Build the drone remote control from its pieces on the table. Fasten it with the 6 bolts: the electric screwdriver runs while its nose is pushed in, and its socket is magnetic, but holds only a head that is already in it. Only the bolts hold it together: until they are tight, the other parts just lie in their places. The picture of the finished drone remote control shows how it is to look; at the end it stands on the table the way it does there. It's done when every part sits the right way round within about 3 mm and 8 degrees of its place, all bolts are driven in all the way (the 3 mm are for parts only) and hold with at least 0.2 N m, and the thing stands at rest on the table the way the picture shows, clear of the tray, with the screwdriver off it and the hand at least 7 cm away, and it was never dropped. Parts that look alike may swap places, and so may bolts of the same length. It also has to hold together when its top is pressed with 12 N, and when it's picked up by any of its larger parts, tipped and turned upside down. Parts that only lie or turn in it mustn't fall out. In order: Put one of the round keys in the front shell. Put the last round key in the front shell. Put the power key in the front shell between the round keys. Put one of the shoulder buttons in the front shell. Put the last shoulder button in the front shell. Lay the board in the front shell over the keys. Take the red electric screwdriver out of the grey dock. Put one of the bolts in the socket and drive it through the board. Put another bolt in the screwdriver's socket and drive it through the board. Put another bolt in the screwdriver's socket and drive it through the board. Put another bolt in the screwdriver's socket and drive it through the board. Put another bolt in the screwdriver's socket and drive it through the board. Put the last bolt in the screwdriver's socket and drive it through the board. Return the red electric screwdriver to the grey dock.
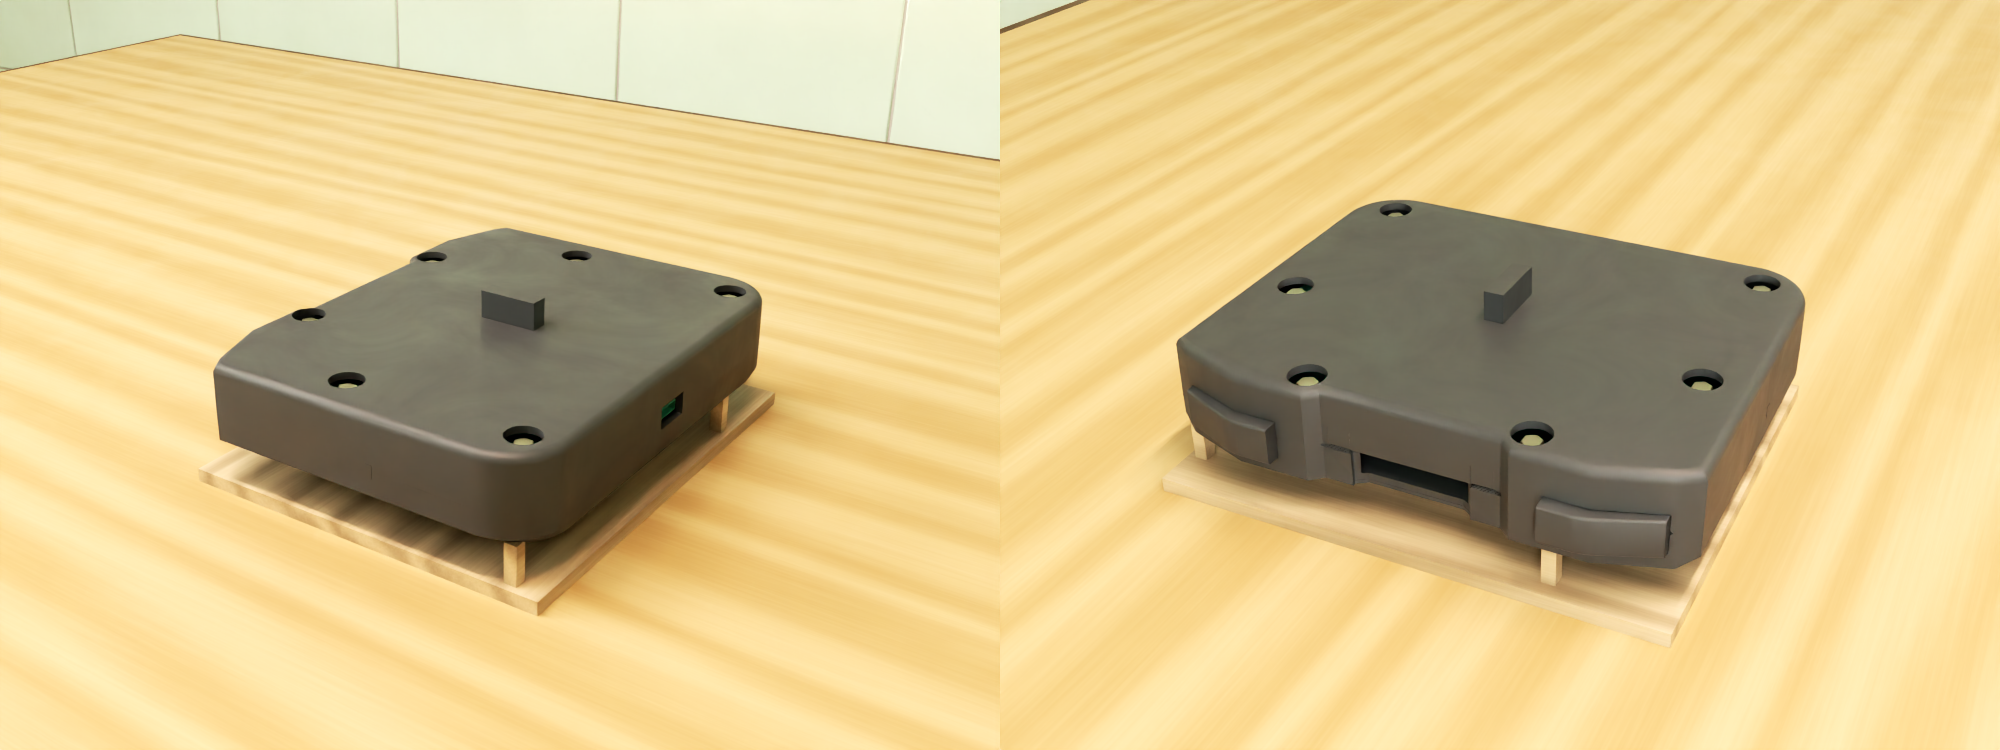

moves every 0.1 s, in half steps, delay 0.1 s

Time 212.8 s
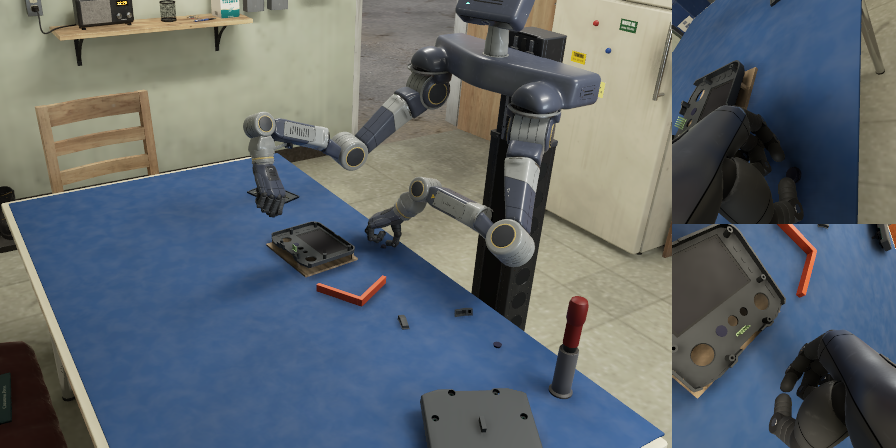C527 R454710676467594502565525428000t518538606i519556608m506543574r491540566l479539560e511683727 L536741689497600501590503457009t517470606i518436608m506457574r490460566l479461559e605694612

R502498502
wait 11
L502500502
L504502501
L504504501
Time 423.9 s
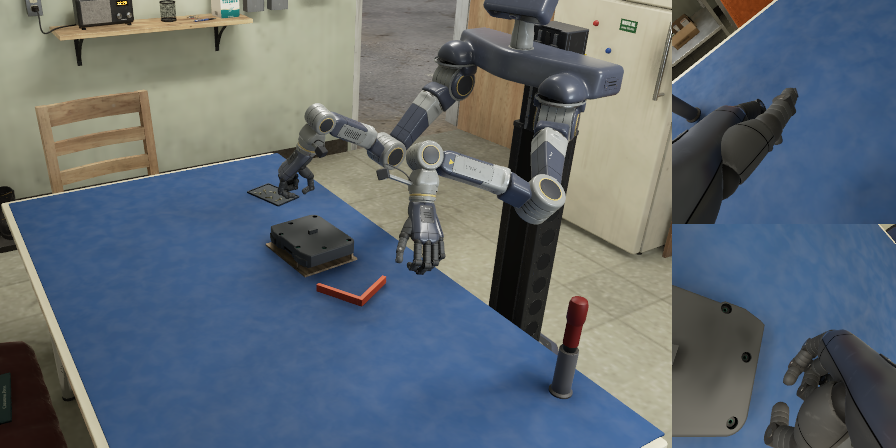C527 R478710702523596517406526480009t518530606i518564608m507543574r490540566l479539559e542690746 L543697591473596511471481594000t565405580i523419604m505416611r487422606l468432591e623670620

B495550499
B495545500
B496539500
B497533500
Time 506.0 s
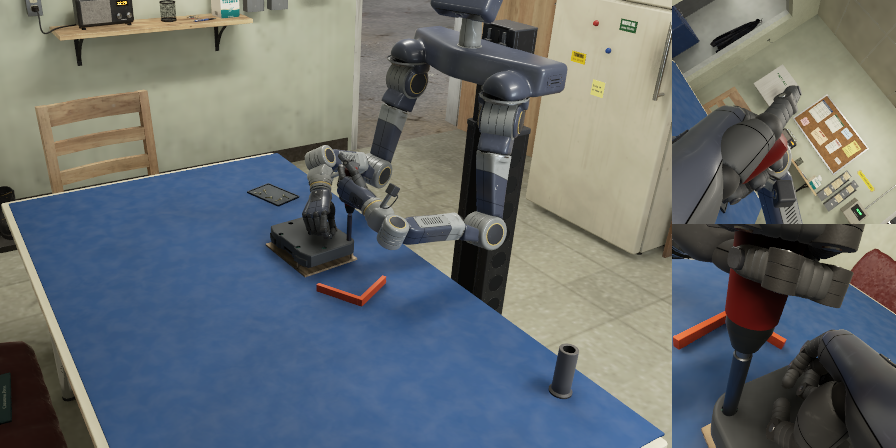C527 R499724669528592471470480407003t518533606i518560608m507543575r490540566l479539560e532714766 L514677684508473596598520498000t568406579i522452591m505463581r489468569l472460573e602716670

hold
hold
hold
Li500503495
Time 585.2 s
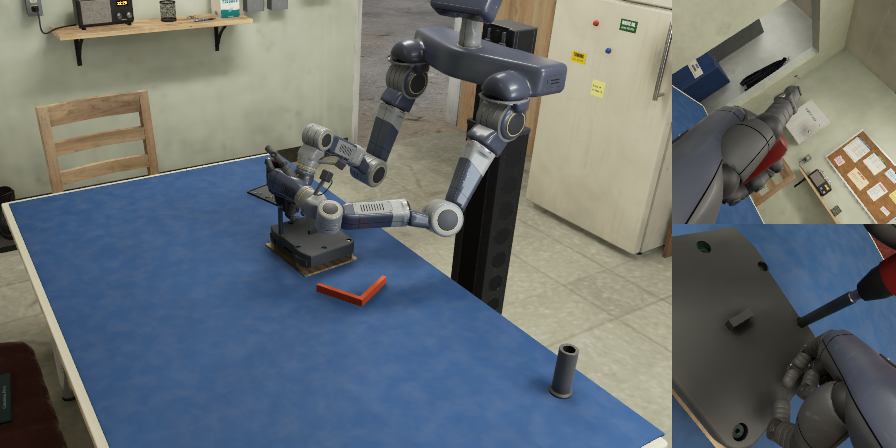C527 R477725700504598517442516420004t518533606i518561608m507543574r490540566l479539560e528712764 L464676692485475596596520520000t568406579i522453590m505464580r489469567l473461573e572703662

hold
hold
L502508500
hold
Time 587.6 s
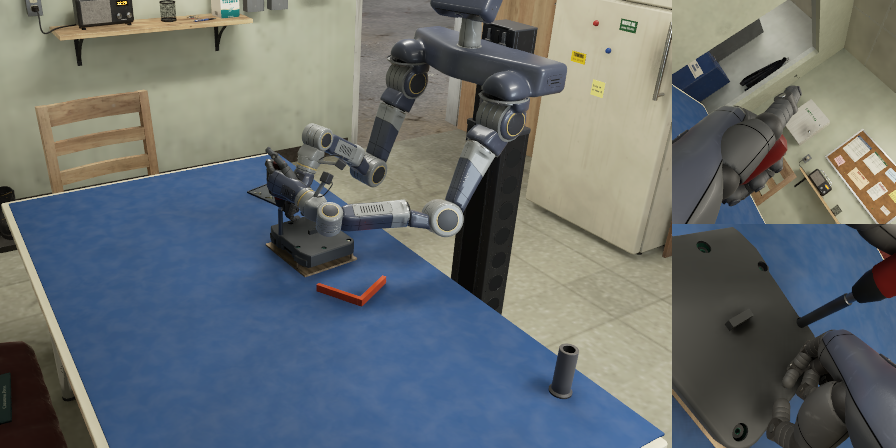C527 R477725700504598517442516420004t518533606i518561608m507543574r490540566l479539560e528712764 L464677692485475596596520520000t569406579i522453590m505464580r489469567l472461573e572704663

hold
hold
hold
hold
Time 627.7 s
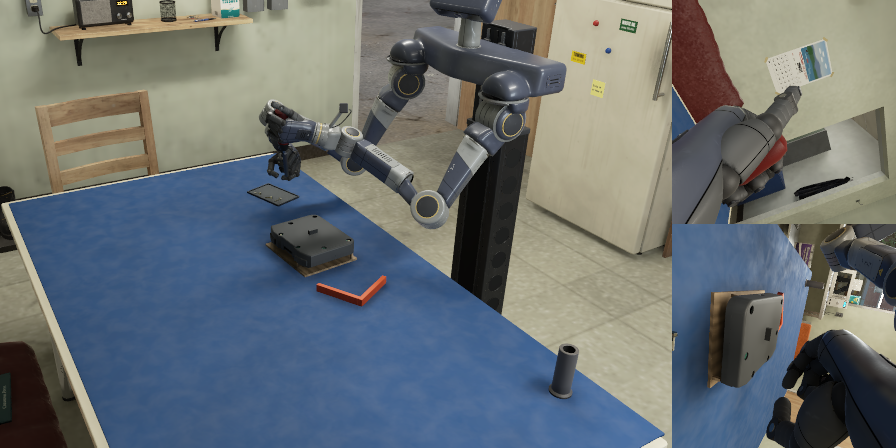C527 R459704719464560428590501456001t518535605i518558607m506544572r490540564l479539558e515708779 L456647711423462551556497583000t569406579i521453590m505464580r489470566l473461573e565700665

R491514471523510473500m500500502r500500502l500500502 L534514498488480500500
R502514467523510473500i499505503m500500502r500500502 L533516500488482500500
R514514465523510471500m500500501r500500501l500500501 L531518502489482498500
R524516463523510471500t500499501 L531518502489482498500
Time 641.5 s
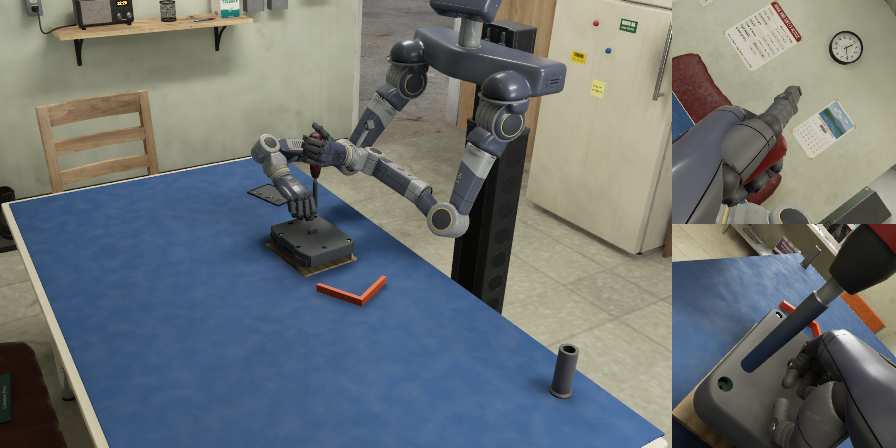C527 R480725694514597480568476430003t518533607i518560608m506543574r490540566l479539560e510702763 L475667710406473521516521597000t569406579i521453590m505464580r489470566l473461573e579711674

R490454492500502502500
R477434484501502504500
R463424478503504506500
R456426474505506505500
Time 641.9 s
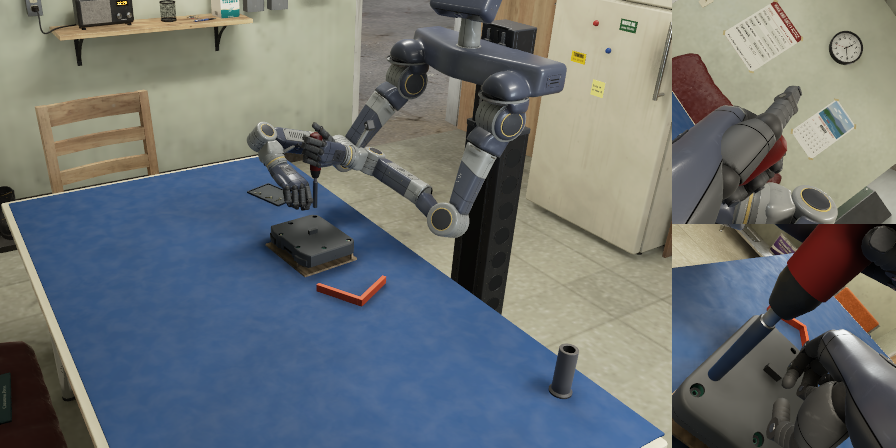C527 R476713691512597481567478429003t518533607i518560608m506543574r490540566l479539560e506698761 L475667710406473521516521597000t569406579i521453590m505464580r489470566l473461573e579711674

R461436475505504503500
R472448481504504501500
R484466489502504502500
R495484495
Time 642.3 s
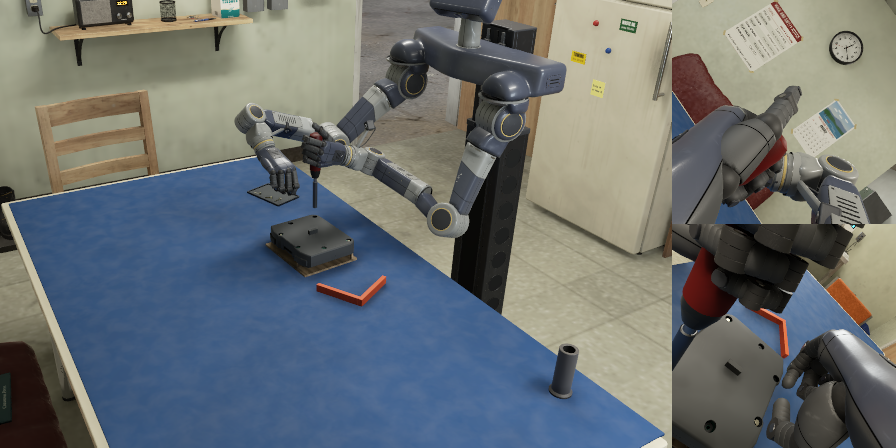C527 R467701687510598484565481426003t518533607i518560608m506543574r490540566l479539560e498686755 L475667710406473521516521597000t569406579i521453590m505464580r489470566l473461573e579711674

hold
hold
hold
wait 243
R502500502t500501499i500499499 L504496501e493494495
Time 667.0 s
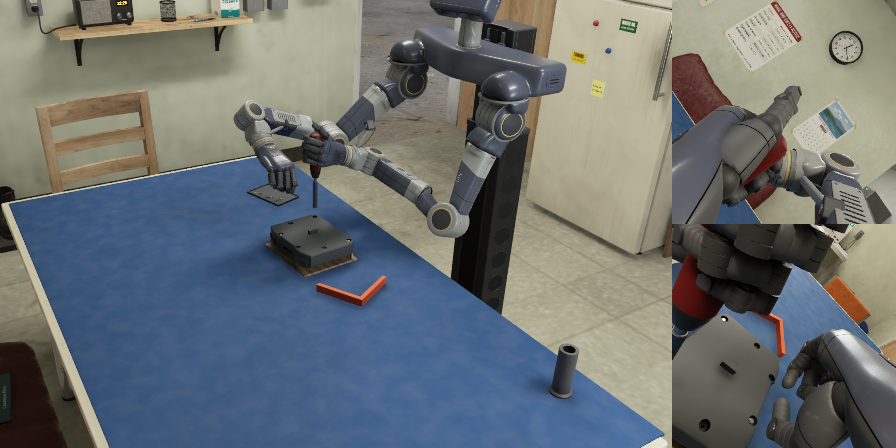C527 R467700686509598484565482426003t518533607i518560608m506543574r490540566l479539560e497685755 L475667710406473521516521597000t569406579i521453590m505464580r489470566l473461573e579711674

R501504506502500500500t500501500i500499500 L505486503
R501514514504504497500 L505476503
R502530530505506495500 L507476505
R498546545509508494500 L511478506498502500500
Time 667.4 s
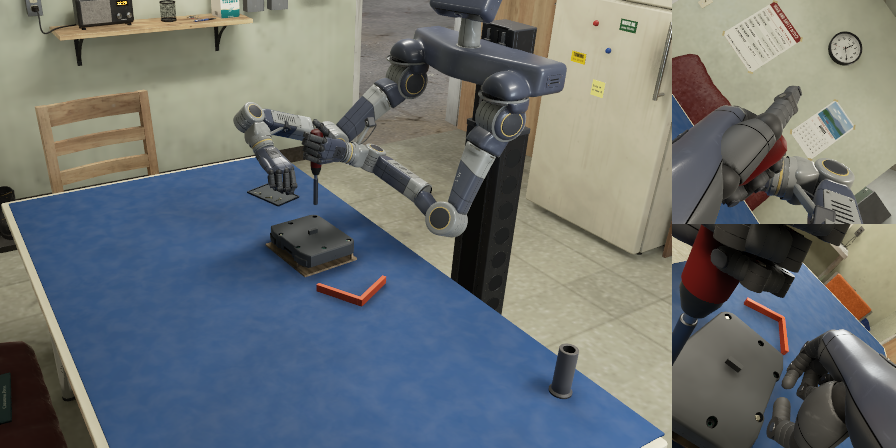C527 R467703688510598485563482424002t518534606i518560608m506543574r490540566l479539560e497685755 L475664710406473521516520597000t569406579i521453590m505464580r489470566l473461573e578710673

R498554555513512493500 L512480508498502502500
R499558559515512491500 L512482510499500504500
R499558561517510491500 L510484510497500505500
R498558564519510492500 L508488511496502503500
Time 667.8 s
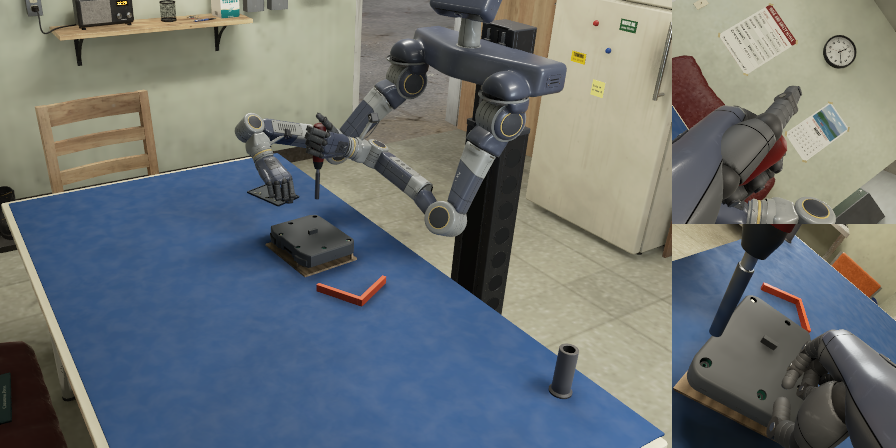C527 R466715701515599494556486418002t518534606i518560608m506543574r490540566l479539560e500692762 L478660712407470522516522596000t569406579i521453590m505464580r489470566l473461573e577710674

R496558564521510494500 L510490508496502503500
R495560560519510494500 L512490510496502503500
R497562549518508497500 L512490508496500503500
R499560539514506499500 L509492506498500502500
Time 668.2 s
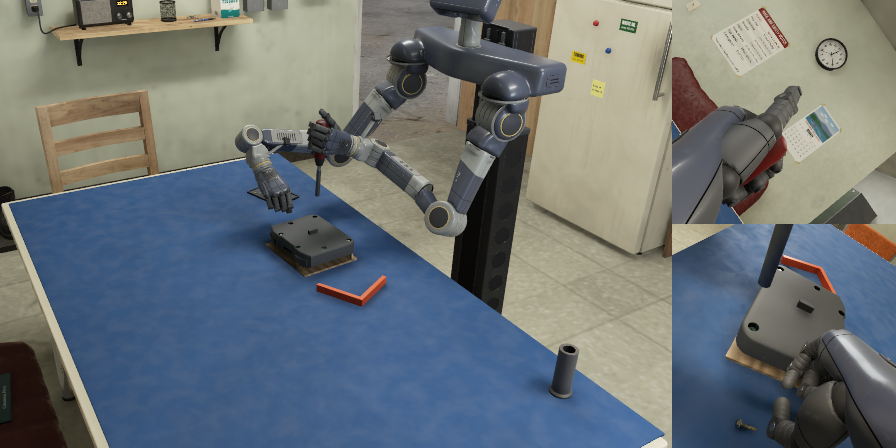C527 R465728715521598507549496413002t518534606i518560608m506543574r490540566l479539560e503697768 L479658714408469524517525595000t569406579i521453590m505464580r489470566l473461573e577710674

R502550522508502499500 L507494503
R504538509504500499500e500502508 L506496501
R502526502 L504496499498500500500
R502516500
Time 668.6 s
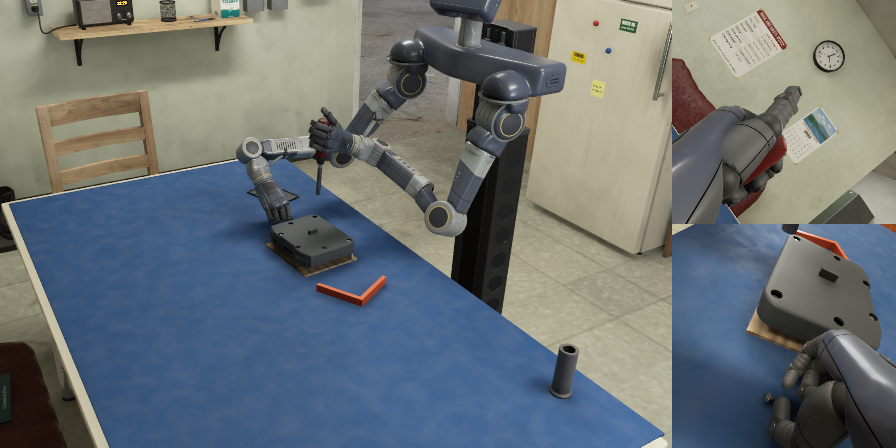C527 R465739720522597512547500412002t518534606i518560608m506543574r490540566l479539560e504699771 L480657715408468524516525595000t569406579i521453590m505464580r489470566l473461573e577710674

hold
hold
hold
hold
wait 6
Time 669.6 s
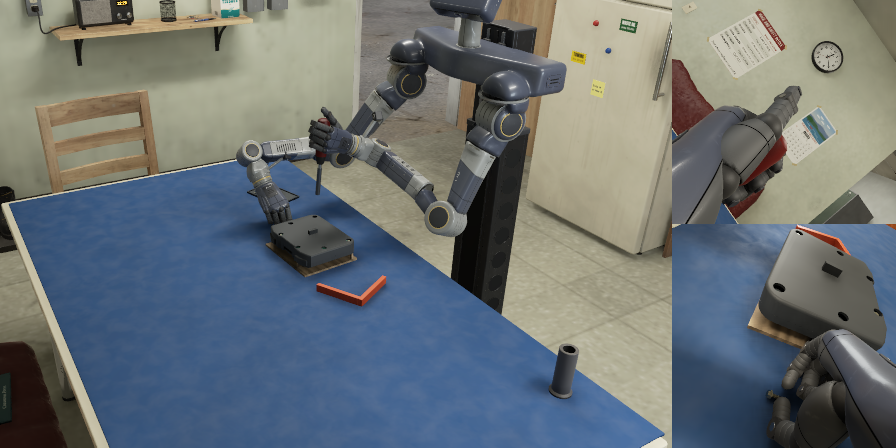C527 R465740719522597512547500412002t518534606i518560608m506543574r490540566l479539560e505699771 L480657715409468524516526595000t569406579i521453590m505464580r489470566l473461573e577710674

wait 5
R504500501
R504500501500502500500
R504500501
R502500502
R502504502
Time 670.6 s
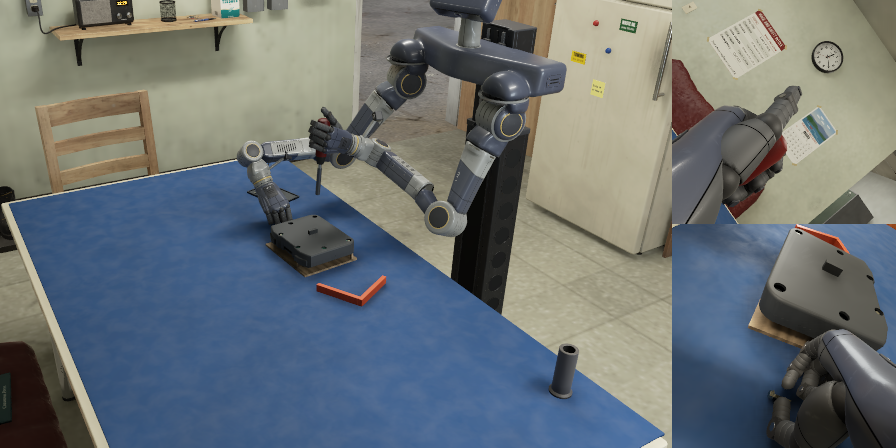C527 R465741720522597511547500412002t518534606i518560608m506543574r490540566l479539560e505699771 L480657715409468524516526595000t569406579i521453590m505464580r489470566l473461573e577710674

R502506500
R502506500
hold
R502500500
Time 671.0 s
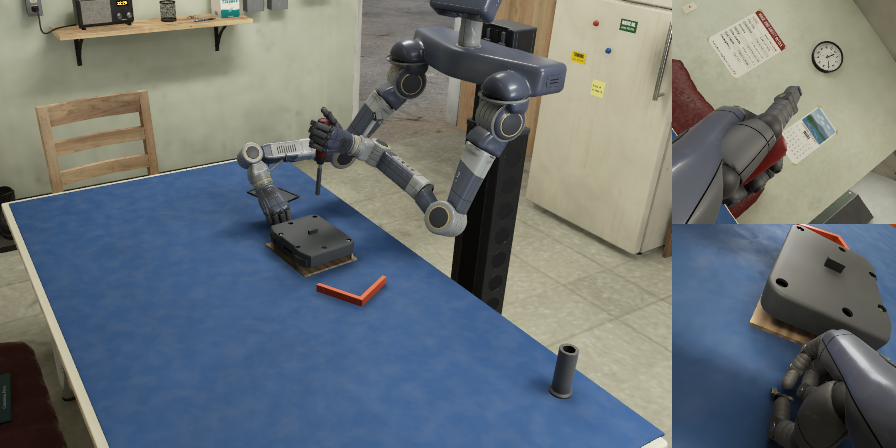C527 R465742720522597512547500412002t518534606i518560608m506543574r490540566l479539560e505700771 L480657715409468524516526595000t569406579i521453590m505464580r489470566l473461573e577710674

R504500499t500502500i501496500
R504500499t500504500i501495500
Ri501495500
Ri500495500
Rt500502500i500496500
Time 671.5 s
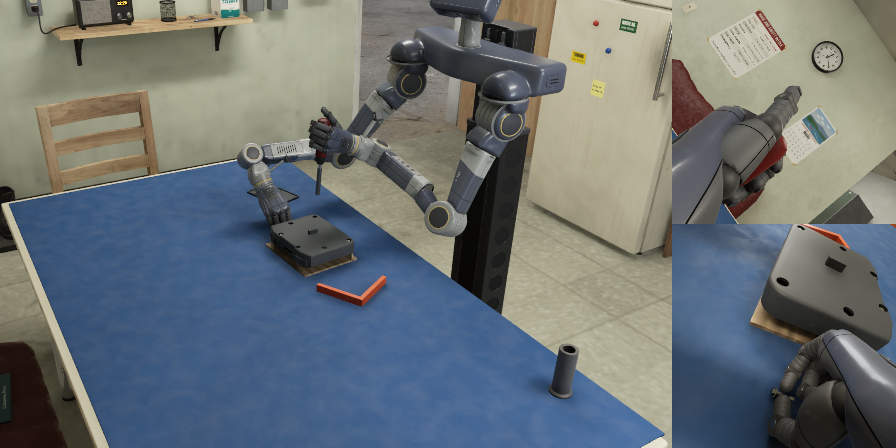C527 R465743720522597512547500412000t518537606i519555608m506543574r490540566l479539560e505700771 L480657715409468524516526595000t569406579i521453590m505464580r489470566l473461573e577710674

R502500500
Rt500501498i501496498
Rt500502498i501496497m500500499r500500499l500500499
Rt500503498i501495497m500500498r500500498l500500498
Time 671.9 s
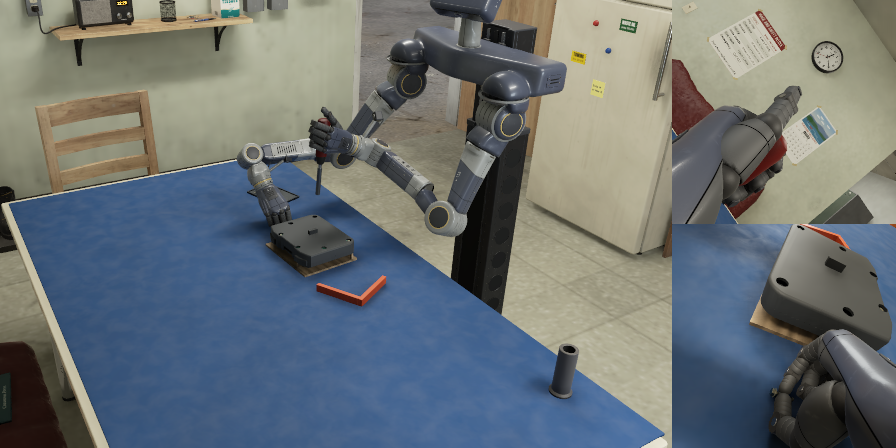C527 R465743720522597511547500412000t518538606i519552608m506543574r490540566l479539560e505700771 L480657715409468524516526595000t569406579i521453590m505464580r489470566l473461573e577710674

hold
R502500502m500500498
Rr500500499
hold
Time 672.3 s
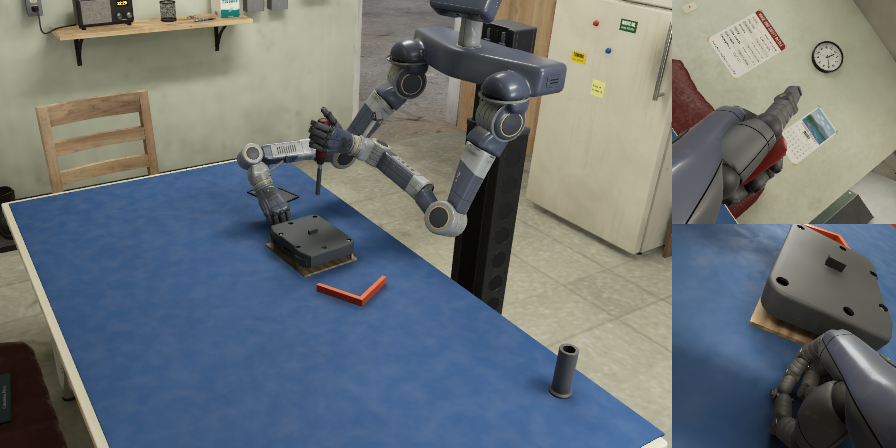C527 R465743720522597511547500412000t518538606i520551608m506543572r490540564l479539558e505700771 L480657715409468524516526595000t569406579i521453590m505464580r489470566l473461573e577710674

Rl500500499
hold
Re507502480
hold
hold
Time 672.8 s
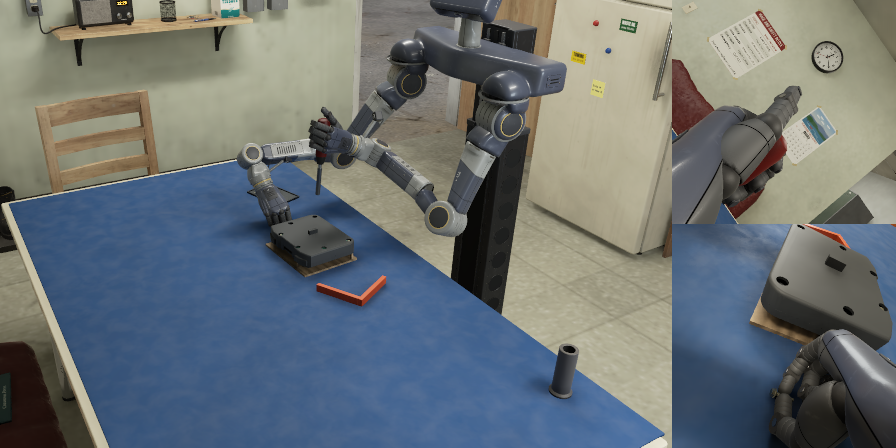C527 R465743720522597511546500411000t518538606i520551608m506543571r490540563l478539557e506700770 L480657715409468524516526595000t569406579i521453590m505464580r489470566l473461573e577710674

hold
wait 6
Rt501504498
hold
Ri500497499
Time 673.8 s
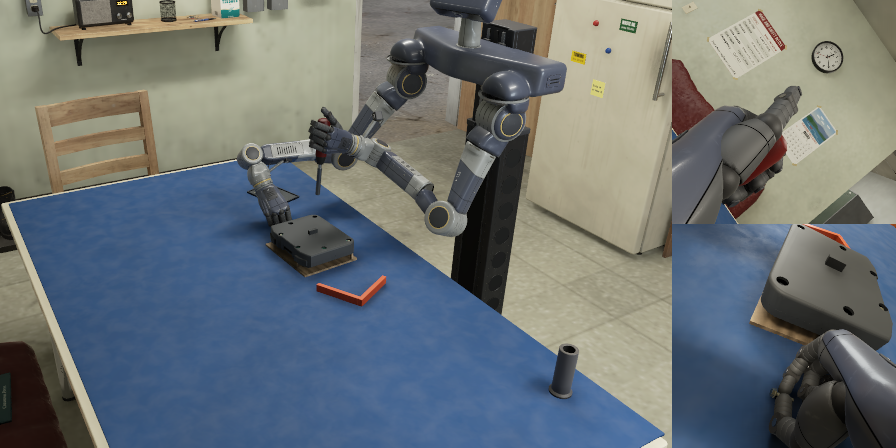C527 R465743720522597511547500412000t518538606i520551607m506543571r490540563l478539557e506700769 L480657715409468524516526595000t569406579i521453590m505464580r489470566l473461573e577710674

hold
hold
hold
Ri501496498
hold
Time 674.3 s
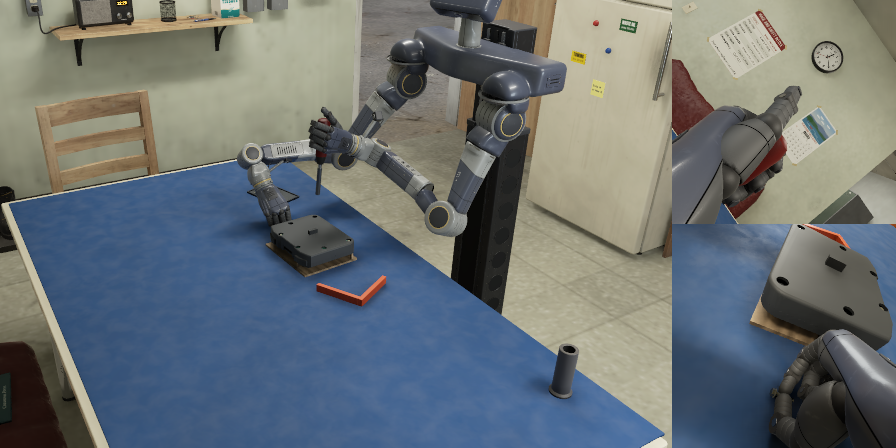C527 R465743720522597512547500412000t518538606i519551608m506543571r490540563l478539557e506700769 L480657715409468524516526595000t569406579i521453590m505464580r489470566l473461573e577710674

hold
Rm500500499
hold
Rr500501499
R504498499t501505498i500495498
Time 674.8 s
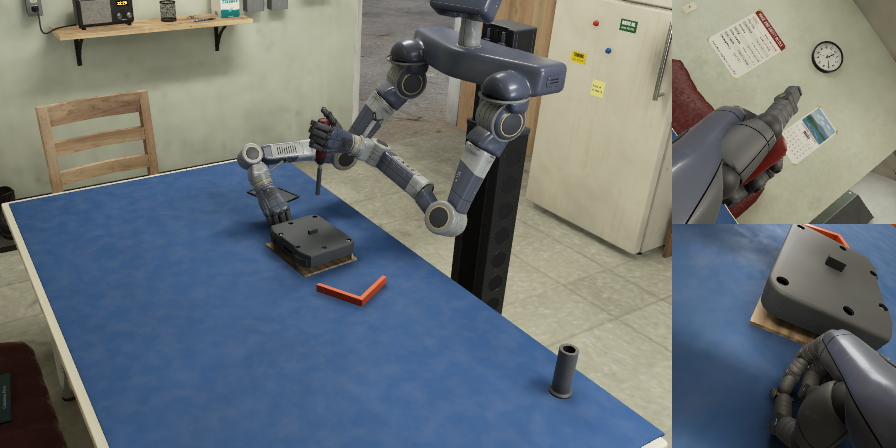C527 R465743720522597512547500412000t518538606i520551608m506543570r490540563l478539557e506700769 L480657715409468524516526595000t569406579i521453590m505464580r489470566l473461573e577710674

R502494500t501506497
R502488500i501494497m500500499l501501499
R502484500t501507497i501493496r500500499
R504476499t501508496i502493495
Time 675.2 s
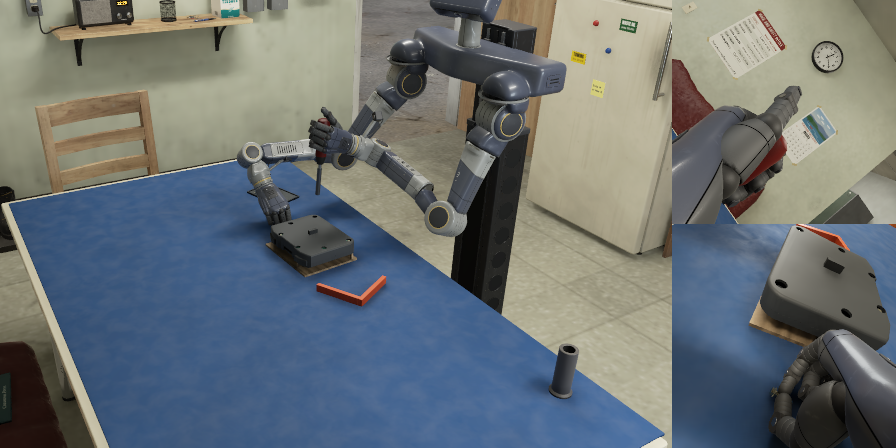C527 R465741720522597512547500412000t518538606i519551608m506543570r490541562l479540556e506700769 L480657715409468524516526595000t569406579i521453590m505464580r489470566l473461573e577710674

R504470499502502498500i502492495 L504498499500502500500
R504468497502508491500t501509495m500500499l500500499 L504498497502504502500
R503468493501512486500i501491494r500500499 L502498498503506504500
R505472493501514482500t501510494 L502496498503506504500
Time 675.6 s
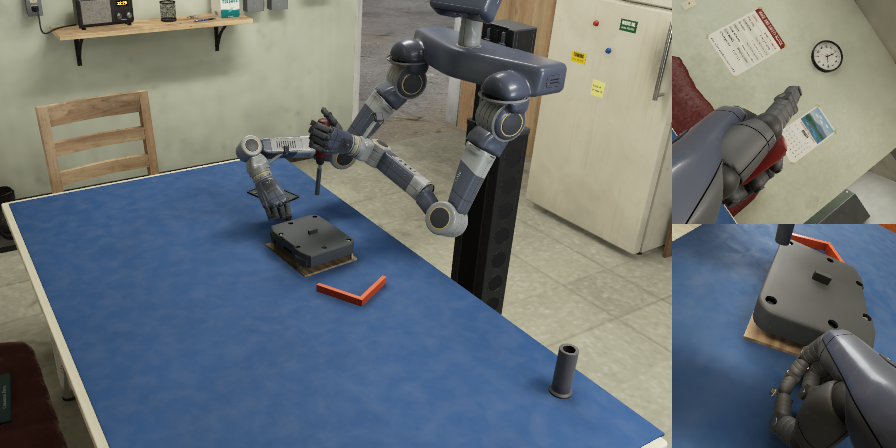C527 R466735719526596511543499410000t518538606i519551608m507543569r490541561l479540555e505699769 L480657715410466526518525595000t569406579i521453590m505464580r489470566l473461573e578710673

R507478495502518477500i502490493 L504496497505508503500
R507482495501520475500t502511494m500501499 L504494497505508505500
R505482495502520477500t502512493i503489492r499500499l500500499 L502496498503508506500
R504484497502518477500i502488492 L499496496503508506500e500496488
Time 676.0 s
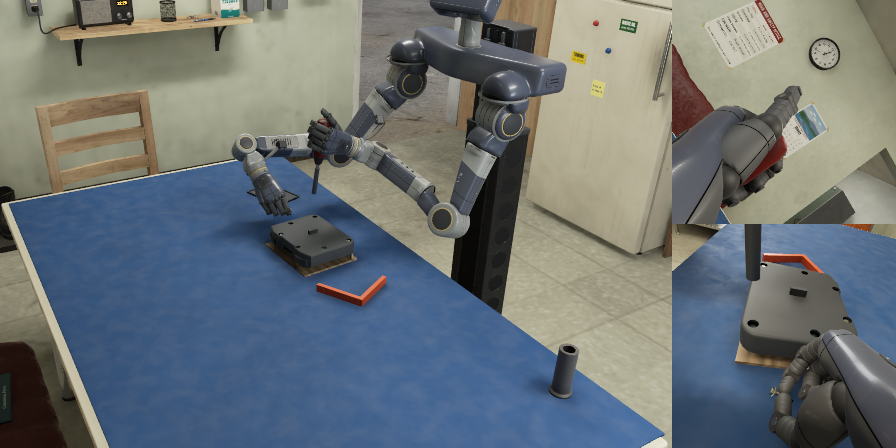C527 R467731718544590507530493405000t518539606i520551608m507544568r490541561l479540555e503697767 L480656714412462530522523595000t569406579i521453590m505464580r489470566l473461573e579711672

R504486497500520476500t502513492i503488491m500500499 L500496498505508505500
R504488497500520476500i503487491r500501499 L502496498505508505500
R506490499500518478500t502514491i503487490 L502496500503508506500
R506488499500518478500i503486490m500500499 L502494500503506506500
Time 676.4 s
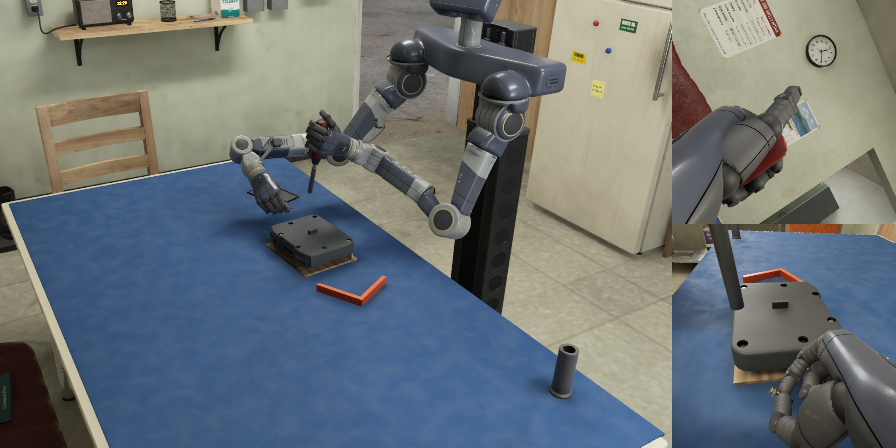C527 R468728717560580500514489402000t518539606i519551608m507544567r490541560l478540554e503696767 L480656714416457534527520594000t569406579i521453590m505464580r489470566l473461573e579710671

R506490499501520475500t502515491i503486489r500500499l500501499 L502492498503506504500
R504492499500520476500i503485489 L502494498503506504500
R504496499500518476500t502516490i503485488m500500499 L504496497503506506500
R504496501500518476500i503484488 L502496498503506506500
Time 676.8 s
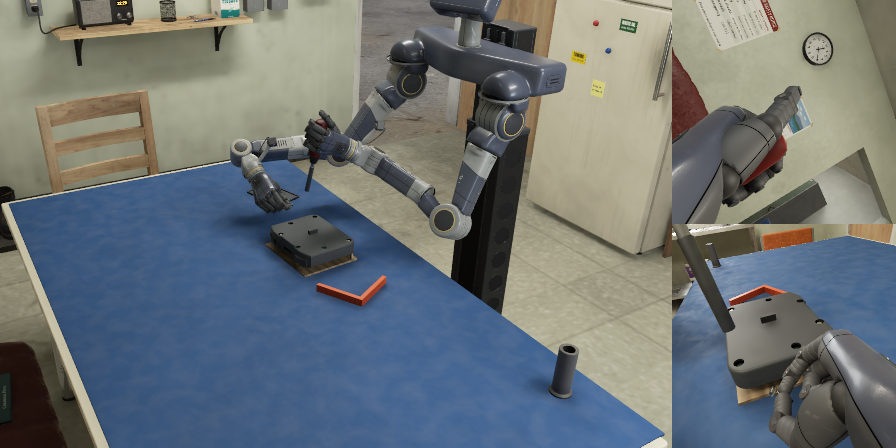C527 R469726716573568490497488401000t518539606i519551608m507544566r490542559l478541553e503697767 L480655714420453536531519593000t569406579i521453590m505464580r489470566l473461573e580710670

R505494503500520476500t503517489i504484487r500501499 L502496498503506506500
R505494503500518476500i504483487m500500499l501500499 L502494500503506506500
R504492501498518476500t503518488i504483486 L502496500503506504500
R504494501498518476500t503519488r500500499 L502496498501506504500
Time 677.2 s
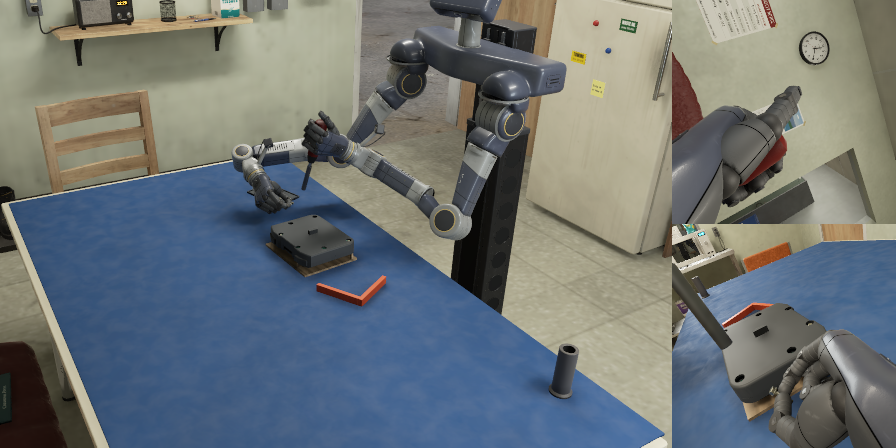C527 R470724716582553479482490402000t518539606i519551608m507544565r490542558l478541553e505699768 L480654714424448539535518592000t569406579i521453590m505464580r489470566l473461573e580710669

R504496501500518476500t503519487i505482485m500500499 L501496496501506506500
R504496501500518476500t503520487i505481485 L499498496503504506500
R504496501498518476500t503520486i505481484l500500499 L500500498503504504500
R505496503498518476500t503521486r500501499 L500500500501504504500
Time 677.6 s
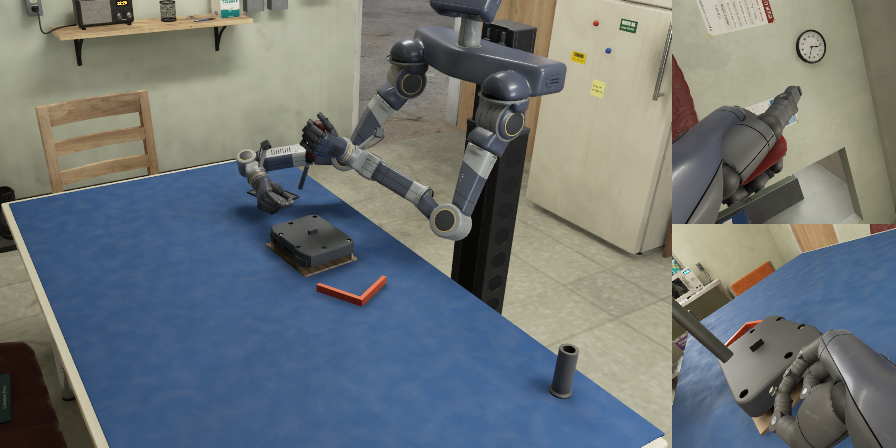C527 R470723716587537466466493406000t518539606i519551608m507544564r490542557l479541552e508702769 L479654713427445541538517591000t569406579i521453590m505464580r489470566l473461573e580709668

R505498503498516476500t503521485i505480483m500501499 L498500500501504504500
R505498503498514478500 L498504500503504504500
R505498503499512482500l500501500 L498508500
R504498501500508488500 L494518503500502502500e489494496
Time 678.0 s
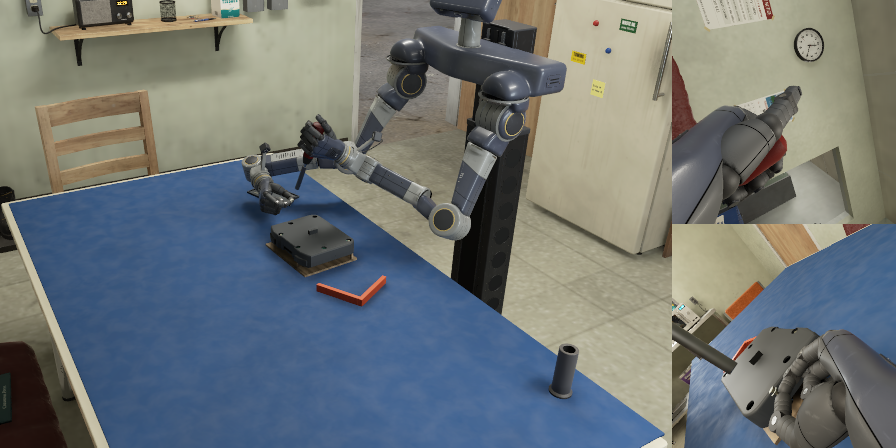C527 R471722716587521455455499411000t518539606i519551608m507545563r490543557l478541551e512705769 L479655713430442542540517590000t569406579i521453590m505464580r489470566l473461573e579709667

R504498501500506492500i505480482 L491528506
L491530506
R504498499 L495526507
Rr500500499
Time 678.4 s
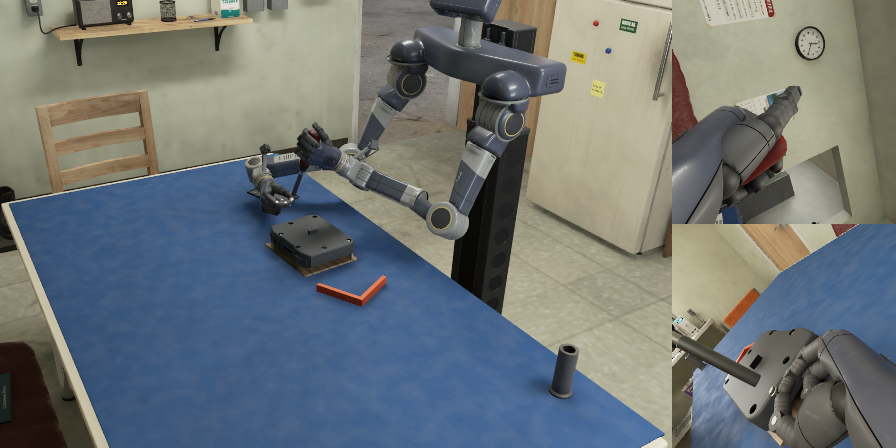C527 R471722716586517452451501413000t518539606i519551608m507545563r490543556l478542551e515706770 L476662715431441542540517590000t569406579i521453590m505464580r489470566l473461573e577708667

L502502502
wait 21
Rt503521486
Ri505479482
hold
hold
hold
hold
hold
hold
hold
Ri505479481
hold
hold
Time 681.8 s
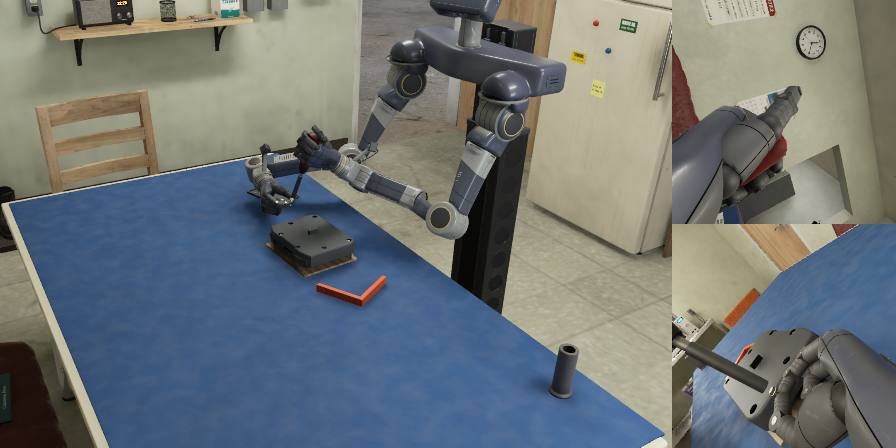C527 R471722716586517452452501413000t518539606i519551609m507545563r490543556l478542551e515706770 L476663715431442542540517590000t569406579i521453590m505464580r489470566l473461573e577708667

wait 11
L504498501498504502500
L505498503494516503500
L503500504494522503500
L502500502
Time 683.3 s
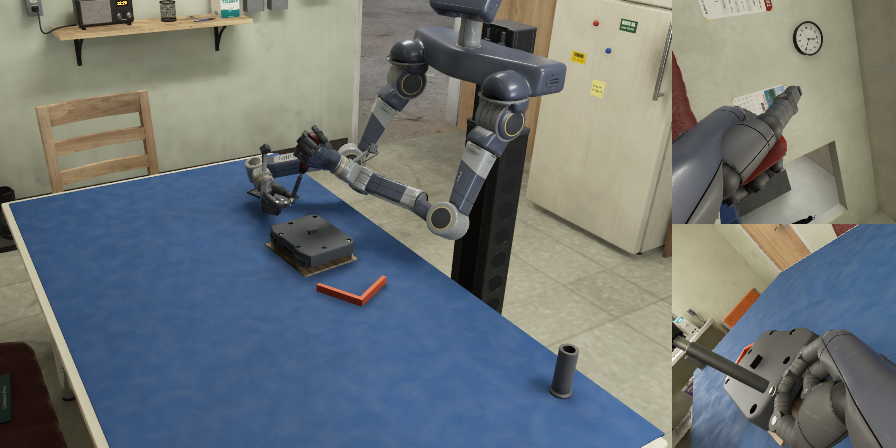C527 R471722716586517452452501413000t518539606i519551609m507545563r490543556l478542551e515706770 L477663716434441547545519587000t569406579i521453590m505464580r489470566l473461573e578708666

L502502502498504500500
L502502502
L502502500
L502502498
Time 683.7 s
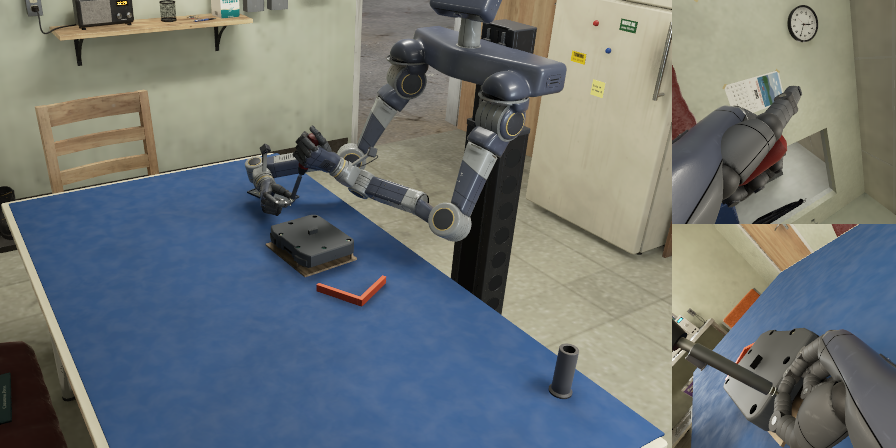C527 R471722716586517452452501413000t518539606i519551609m507545563r490543556l478542551e515706770 L477664716437442552550521584000t569406579i521453590m505464580r489470566l473461573e578707664

L500500498
L500500500
R502496500 L503498504
L505498503
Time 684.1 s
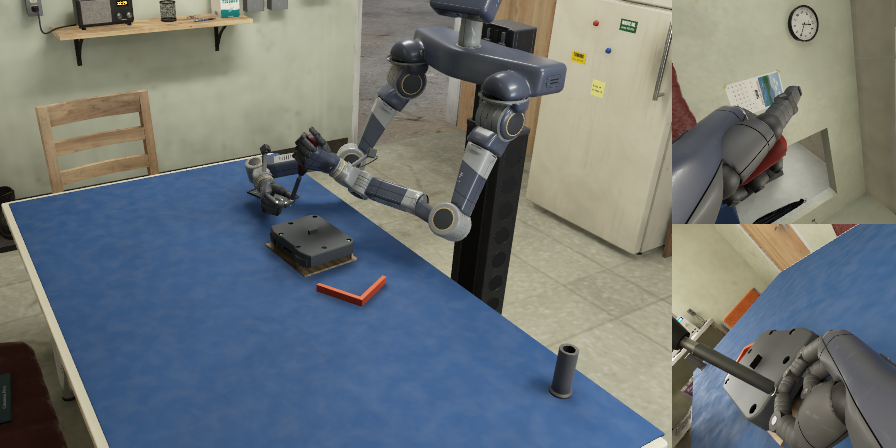C527 R471722716586517452452501413000t518539606i519551609m507545563r490543556l478542551e515706770 L476665716437442552550521584000t569406579i521453590m505464580r489470566l473461573e578707664

L506498501
L506500497
L503498495
hold
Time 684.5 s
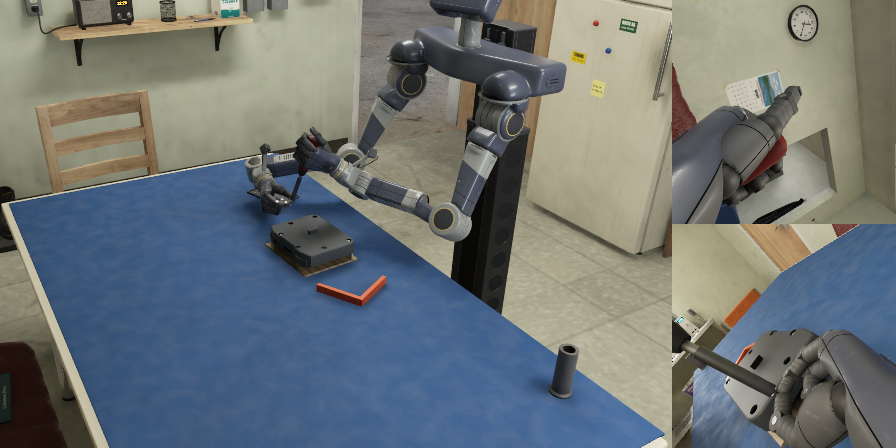C527 R471721716586517452452501412000t518539606i519551609m507545563r490543556l478542551e515706770 L477665716437442552550521584000t569406579i521453590m505464580r489470566l473461573e579707664

L500496498
L500496500e493494495
L502496502l500500497
hold
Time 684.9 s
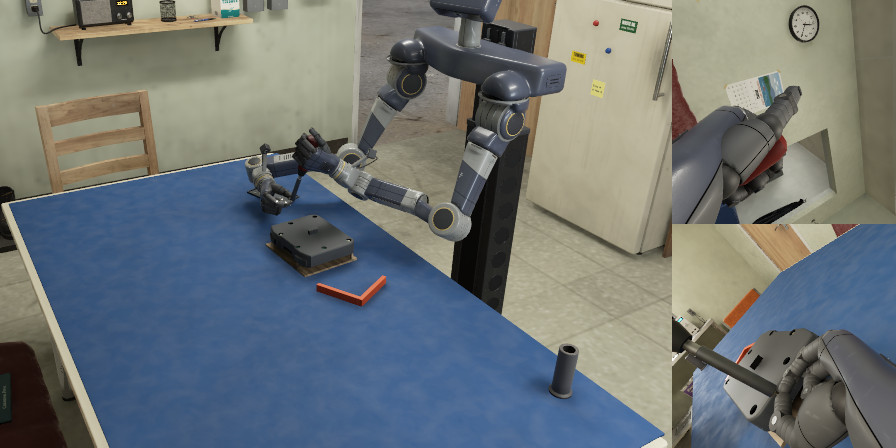C527 R471721716586517452452501413000t518539606i519551609m507545563r490543556l478542551e514706770 L476665716437442551550520584000t569406579i521453590m505464580r489470566l473461572e578707664

hold
hold
hold
hold
hold
hold
hold
hold
Ri505479480
hold
Rt503520486
hold
hold
hold
hold
hold
hold
hold
hold
hold
hold
hold
hold
hold
hold
hold
hold
hold
hold
Rt503520487
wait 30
Ri506479479
hold
hold
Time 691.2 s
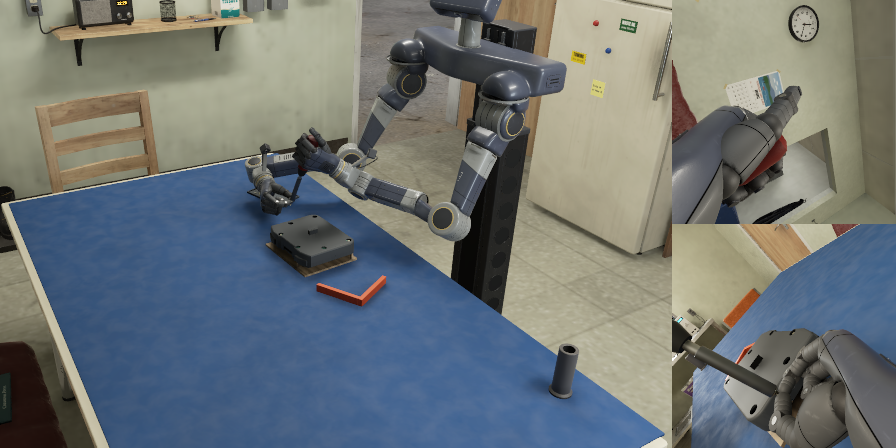C527 R471721716586517452452501413000t518539606i519551608m507545563r490543556l478542551e514706770 L476665716437442551550521584000t569406579i521453590m505464580r489470566l473461572e578707663

hold
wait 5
Rt502518489i505480483
Rt501509496i502490493
Rt500499500i500500501
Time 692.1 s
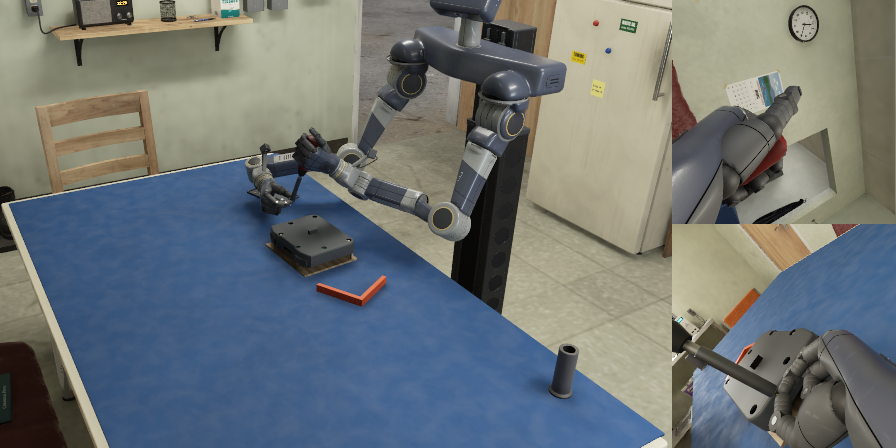C527 R471721716586517452452501413000t518539606i519551609m507545563r490543556l478542551e515706770 L476665716437442551550521584000t569406579i521453590m505464580r489470566l473461572e578707663

Rt500498500i500502500
Rt500497500i499503500
Rt500496500i499504500
Rt500492500i499511500m500499504r500499502l500499501
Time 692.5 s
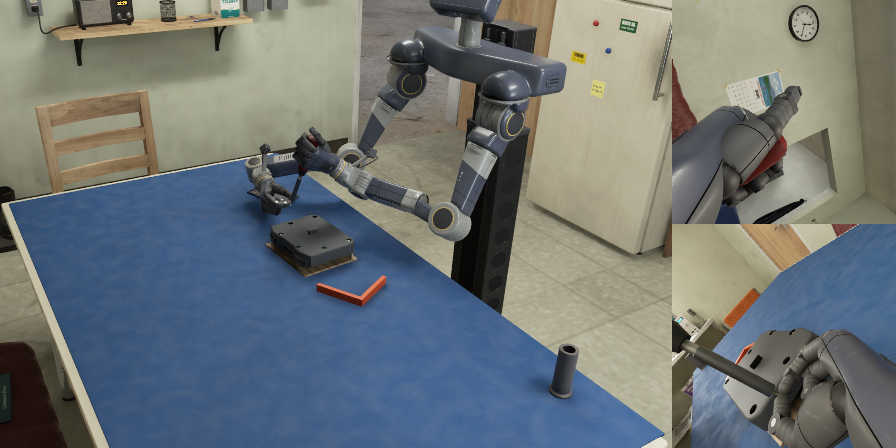C527 R471722716586517452452501413000t518537606i519553609m507545563r490543556l478542551e514706770 L476665716437442551550521584000t569406579i521453590m505464580r489470566l473461572e578707663

Rt500495500i499509499m500497505r500498506l501498505
Rm500498508r500499504l500499503
Rm499500506r500497504l501498505
Rt499500500m499501505r500498504l500499504
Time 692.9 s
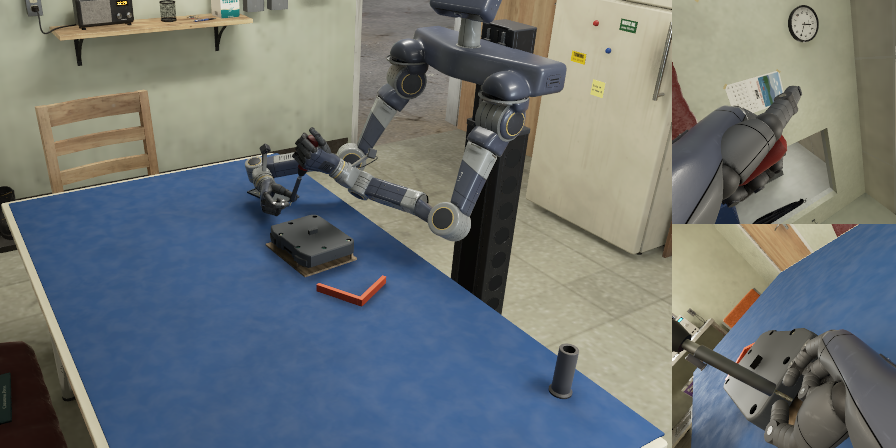C527 R471722716586517452452501413006t518531606i518563608m507543570r490541561l478540555e514706770 L476665716437442552550521584000t569406579i521453590m505464580r489470566l473461572e578707663

R498496500498498502500m500500502 L504494499500498500500
R492494501500496508500m500500502l500500502 L505488495500498498500
R491492498501494514500i500499500r500501502 L505488495499496496500
R499492492499492518500t500502500i500498500 L505490495499492494500
